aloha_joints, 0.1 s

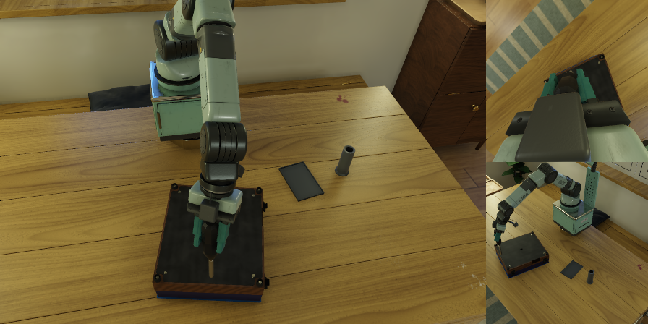R joints -14 44 -17 78 0 40 32, 646 -28 283, 33 -17 -93, -47 -88 -1, 38. Camera 1063 -76 973, -66 17 -73, 20 98 5
[-0.246, 0.762, -0.291, 1.362, 0.006, 0.705, 0.556, 0.41]

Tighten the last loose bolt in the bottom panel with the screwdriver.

[-0.239, 0.754, -0.180, 1.352, -0.006, 0.688, 0.384, 0.00]
